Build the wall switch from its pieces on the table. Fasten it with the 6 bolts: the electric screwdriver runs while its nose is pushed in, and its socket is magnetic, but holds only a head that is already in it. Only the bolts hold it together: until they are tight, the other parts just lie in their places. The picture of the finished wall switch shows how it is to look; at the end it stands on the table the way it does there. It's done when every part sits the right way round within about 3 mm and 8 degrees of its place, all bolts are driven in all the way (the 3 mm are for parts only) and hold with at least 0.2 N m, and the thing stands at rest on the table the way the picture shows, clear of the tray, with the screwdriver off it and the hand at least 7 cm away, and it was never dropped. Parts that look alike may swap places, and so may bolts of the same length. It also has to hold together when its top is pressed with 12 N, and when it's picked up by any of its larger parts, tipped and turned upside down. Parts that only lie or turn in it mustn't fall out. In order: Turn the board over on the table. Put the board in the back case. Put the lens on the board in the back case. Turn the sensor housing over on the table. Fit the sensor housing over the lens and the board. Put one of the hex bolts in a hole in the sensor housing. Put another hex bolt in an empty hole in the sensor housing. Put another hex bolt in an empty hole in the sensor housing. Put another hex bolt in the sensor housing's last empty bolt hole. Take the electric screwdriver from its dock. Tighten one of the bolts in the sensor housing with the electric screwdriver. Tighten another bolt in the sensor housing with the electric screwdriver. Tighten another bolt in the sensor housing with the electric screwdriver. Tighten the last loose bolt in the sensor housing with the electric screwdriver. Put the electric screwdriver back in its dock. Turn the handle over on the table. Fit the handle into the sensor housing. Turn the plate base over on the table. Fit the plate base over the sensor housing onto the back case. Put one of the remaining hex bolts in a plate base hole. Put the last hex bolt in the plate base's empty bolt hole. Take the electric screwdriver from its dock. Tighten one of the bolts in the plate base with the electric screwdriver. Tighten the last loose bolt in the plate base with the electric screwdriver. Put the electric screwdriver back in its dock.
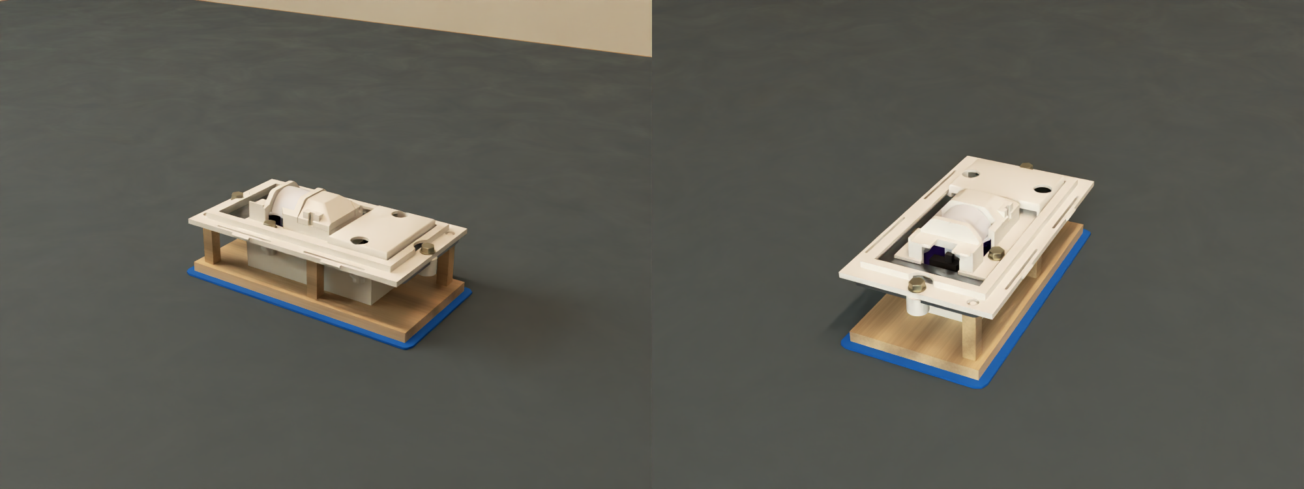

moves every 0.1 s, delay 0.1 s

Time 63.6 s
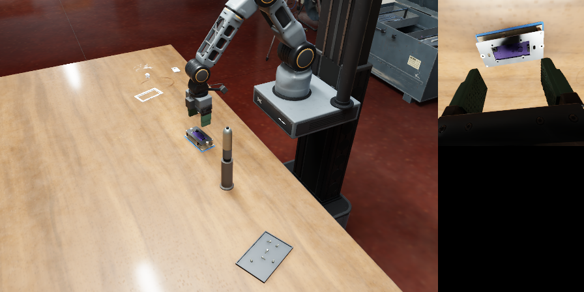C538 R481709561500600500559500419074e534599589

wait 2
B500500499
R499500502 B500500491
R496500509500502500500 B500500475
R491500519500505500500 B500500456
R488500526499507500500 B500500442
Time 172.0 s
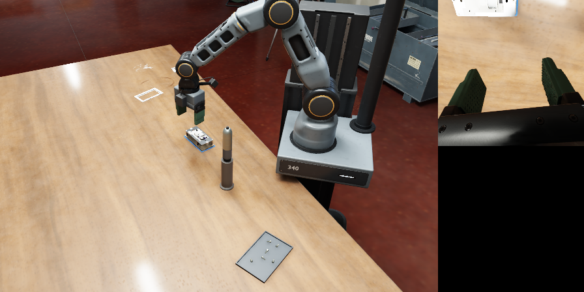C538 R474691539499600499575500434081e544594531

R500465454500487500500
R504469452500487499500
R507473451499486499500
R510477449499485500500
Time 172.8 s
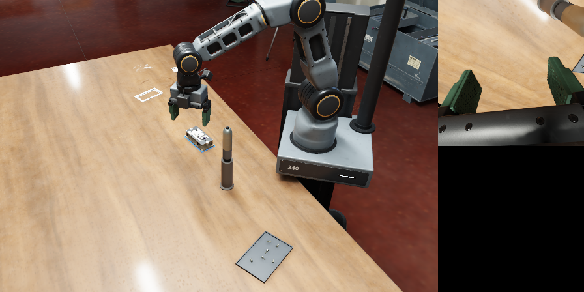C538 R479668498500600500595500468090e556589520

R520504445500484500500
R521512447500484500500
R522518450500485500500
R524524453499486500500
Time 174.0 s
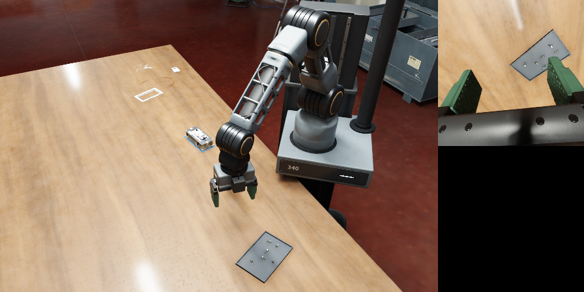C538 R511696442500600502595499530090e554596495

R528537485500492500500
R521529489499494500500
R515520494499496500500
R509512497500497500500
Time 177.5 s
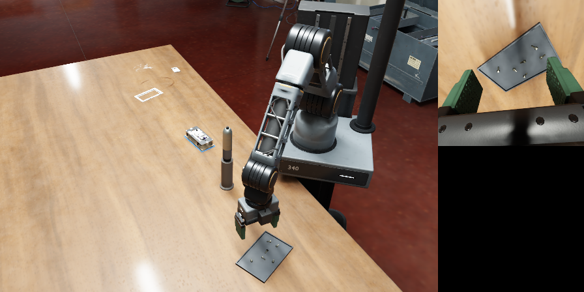C538 R525714435503600502593497538087e554603484

R512497505502536486500
R514497503503541483497
R514496500504541482500
R514498497506541481497
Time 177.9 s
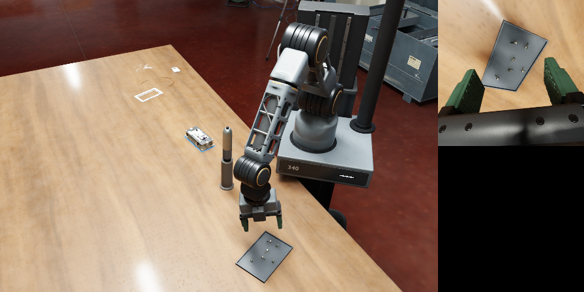C538 R531712437526596498594474478081e551603486

R513498495506541480500
R511499493507540479497
R509501491508540478500
R507503488509539478497
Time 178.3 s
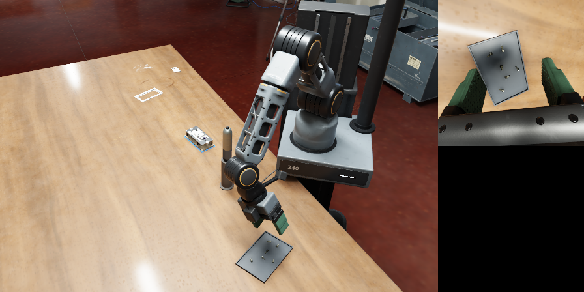C538 R536712434549586485554456428075e547606485

R504505487509538477500
R501507487510538476497
R498509487511537476500
R494512487511536476497
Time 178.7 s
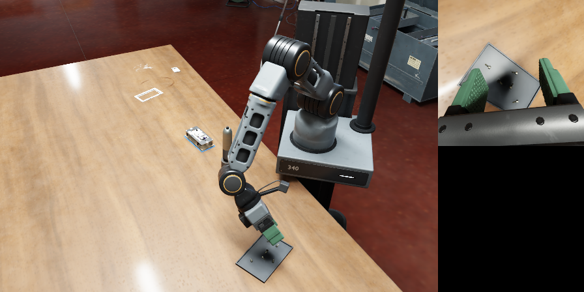C538 R537714429561572468499460409069e542610483

R492514487511536475500
R489516489511533476497
R489517492510529479500
R491515495508522484497
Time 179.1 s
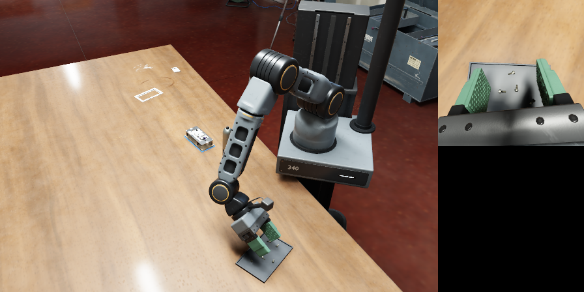C538 R534720424562557447444485418063e535618481

R494510497505515488500
R497505499503508494497
R499502500501503498500
R500500500500500500497
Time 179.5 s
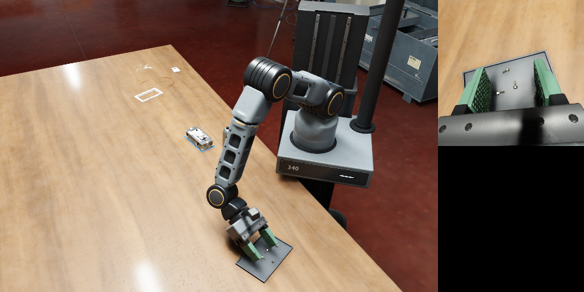C538 R532724423559553439428501430057e531623480

hold
R500500500500500500497
hold
R500500500500500500497
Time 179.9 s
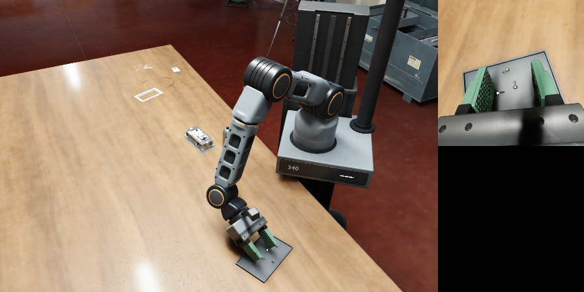C538 R532724422559552439428501431051e531623480

hold
R500500500500500500497
hold
R501500500500500500497
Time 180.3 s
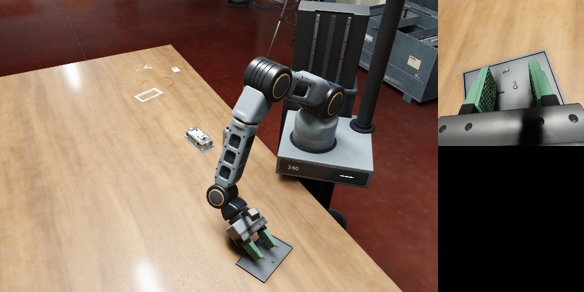C538 R532724422559552439428501431045e531623480

hold
R500500500500500501497
hold
R500500500500500500497
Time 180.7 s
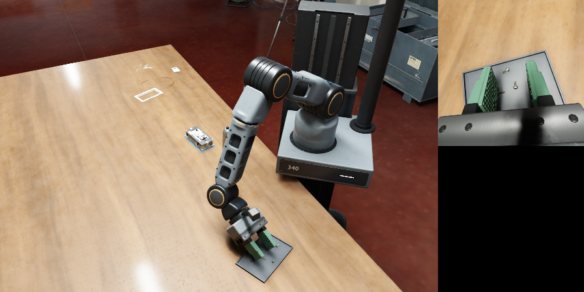C538 R532724422559553439428500431039e531623480

hold
R500500500500500500497
hold
R500499500500500500497
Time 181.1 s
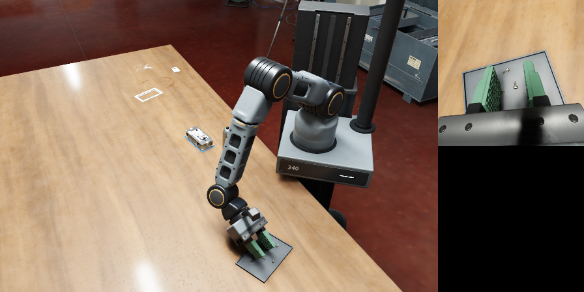C538 R532724422559553439428500431033e531623480

hold
R500500500500500500497
hold
R500500500500500500497
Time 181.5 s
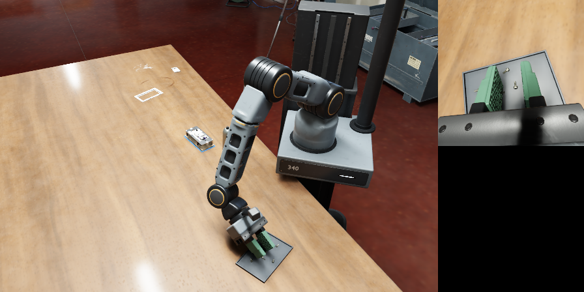C538 R532724422559553439428500431027e531623480

hold
R500500500
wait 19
R500501500500499500497
R499503500
R499505500500498500500
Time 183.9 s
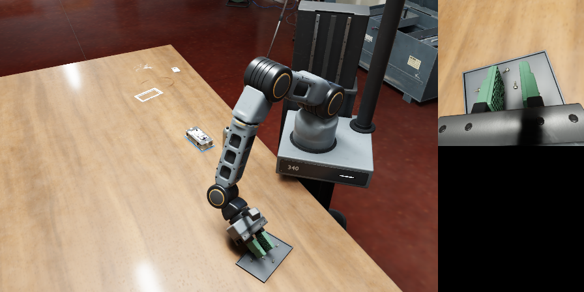C538 R532724422559553439428500430024e531623480

R499505500500498500500
R499505500500498500497
R499505501
R500505500500500500497
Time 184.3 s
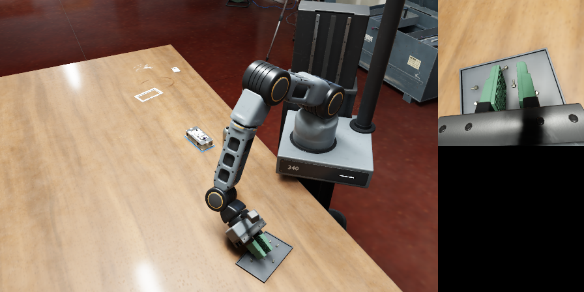C538 R531726422561553441430500428018e530626479

R500505500
R500504500
R500503500
hold
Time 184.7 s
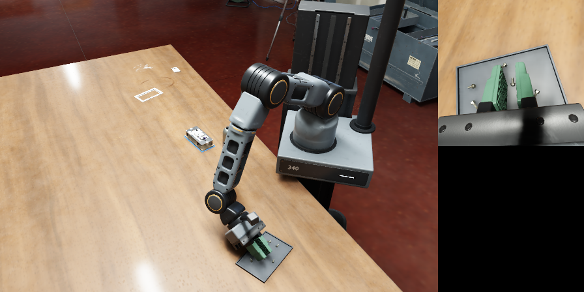C538 R531729423561553441430500428015e529627479

R501502500
R500500500500500500503
hold
hold
hold
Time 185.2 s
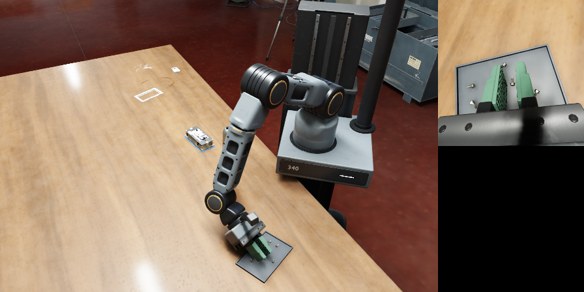C538 R531729423561553441430500428018e529627479

R500500500500500500497
hold
R500500500500500500496
R500500500500500500506
R501499500500500500496
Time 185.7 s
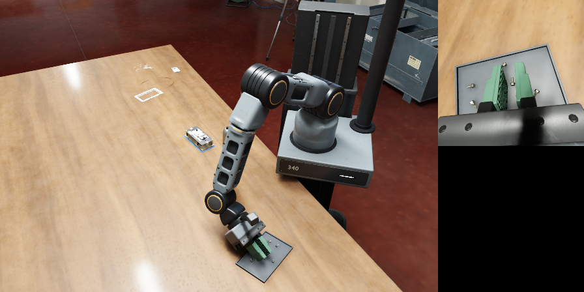C538 R531729423561553441430500428014e529627479

hold
R501499499500500500497
R500500499
R500500500500500500497
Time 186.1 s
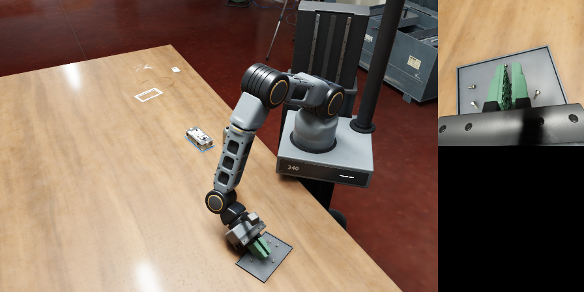C538 R531728422561553441430500428007e529627479

hold
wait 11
R500499500
R499490500
R499478501
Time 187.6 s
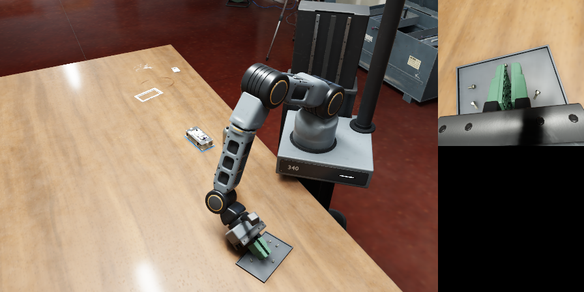C538 R531728422561553441430500428006e529627479

R494465502500500499500
R488455503
R481450507501500498500
R477449513502501498500
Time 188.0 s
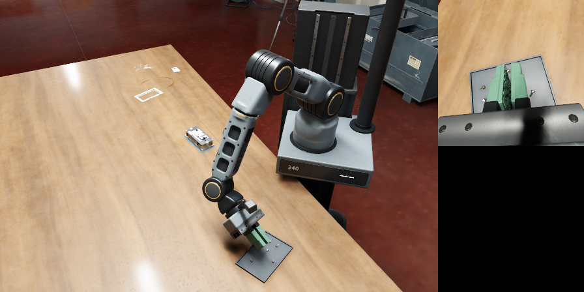C538 R529715423561552441430501428006e532618484

R476452519504501498500
R476455523506501498500
R475459528509503498500
R474461533512505498500
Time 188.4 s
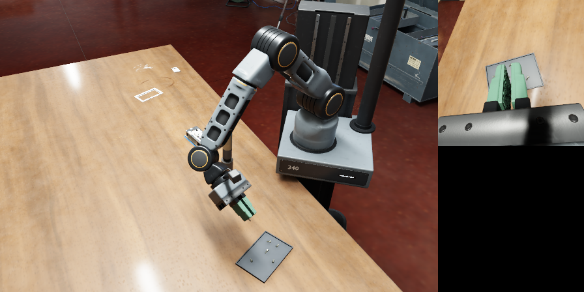C538 R517692432562555443429508430006e537605497

R474466538515506499500
R475472542517508499500
R474479547519511499500
R473485550521513500500
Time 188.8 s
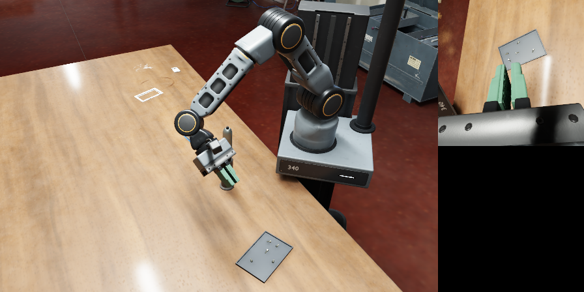C538 R508680446558564449423521440006e540599505

R473490553523515500500
R473494555524517500500
R474500555524519500500
R476505554523520500500
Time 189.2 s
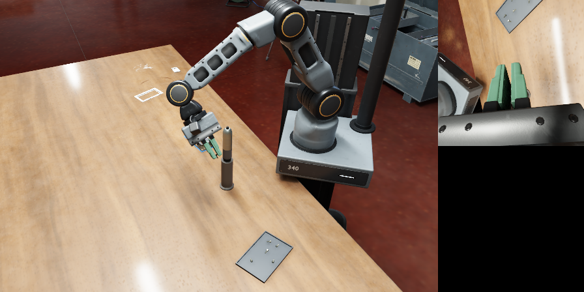C538 R495674471546580462412538472006e543595515

R478510555523521501500
R479514555523521501500
R480518554522521501500
R481521553521521502500
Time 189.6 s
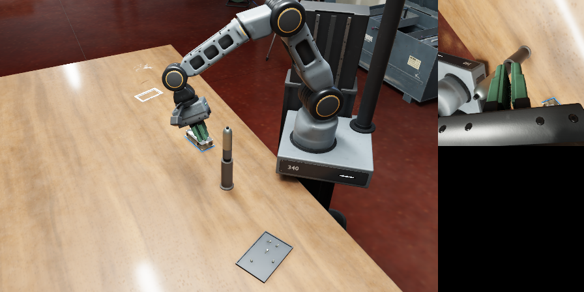C538 R487677492537590476409540508006e543595519

R482524553520520502500
R484527554519519502500
R486530553518518502500
R488532552518518503500
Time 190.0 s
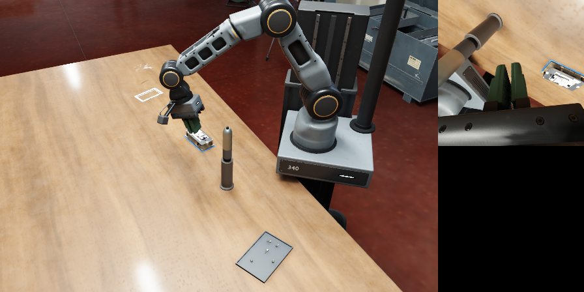C538 R480687514530595493416530545006e538598523

R490535551516517503500
R492538549515515503500
R495540547514514504500
R498541543513513504500
